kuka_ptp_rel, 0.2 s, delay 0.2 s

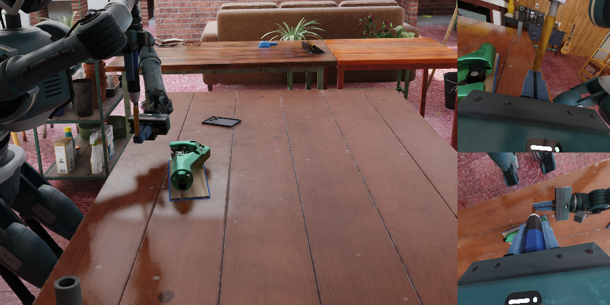R joints 113 16 -79 105 -64 101 97, 329 -5 260, -1 -1 -100, 7 100 -1, 31. L joints 88 46 -123 114 20 34 -137, 332 1 80, -17 -98 -13, -98 17 0, 4. Torso joints 272. Base. Camera 631 -1541 591, -3 94 -34, 100 2 -2

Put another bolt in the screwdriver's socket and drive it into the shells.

R: PTP_REL {A1 -0.66, A2 0.10, A3 0.56, A4 -0.04, A5 -0.23, A6 0.30, A7 -14.79}
R: GRIP(0.0)
L: PTP_REL {A1 0.08, A2 0.29, A3 -0.18, A4 0.06, A5 -0.16, A6 0.23, A7 0.02}
L: GRIP(0.1)
